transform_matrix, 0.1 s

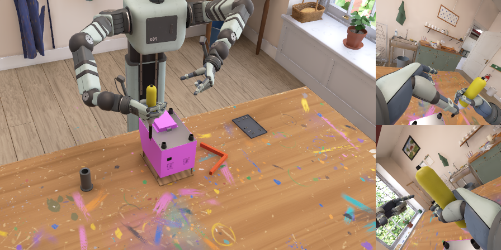R 670 -176 364, 2 100 3, 100 -2 0, 0, tips 11 45 98, 18 41 104, 3 37 103, -10 35 101. L 663 -83 421, 9 -93 -34, -99 -10 0, 61, tips 13 11 103, 13 -89 104, 5 -37 62, -9 -34 55. Base. Camera 1753 -579 1218, -71 32 -63, 37 93 7
right matrix: -0.005 1.000 0.018 0.670 -0.034 -0.018 0.999 -0.176 0.999 0.004 0.034 0.364; gripper: 0.000; thumb: 0.011 0.045 0.098; index: 0.018 0.041 0.104; middle: 0.003 0.037 0.103; ring: -0.010 0.035 0.101
left matrix: 0.034 -0.995 0.094 0.663 -0.342 -0.100 -0.934 -0.083 0.939 -0.001 -0.343 0.421; gripper: 0.061; thumb: 0.013 0.011 0.103; index: 0.013 -0.089 0.104; middle: 0.005 -0.037 0.062; ring: -0.009 -0.034 0.055
base: 0.000 0.000 0.000

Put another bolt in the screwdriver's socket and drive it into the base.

right matrix: -0.005 1.000 0.018 0.670 -0.029 -0.018 0.999 -0.175 1.000 0.005 0.029 0.365; thumb: 0.017 0.064 0.085; index: 0.016 0.022 0.094; middle: 0.005 0.032 0.100; ring: -0.010 0.034 0.100
left matrix: 0.033 -0.995 0.094 0.662 -0.342 -0.100 -0.935 -0.083 0.939 -0.001 -0.343 0.421; gripper: 0.060; thumb: 0.012 0.011 0.103; ring: -0.009 -0.034 0.056
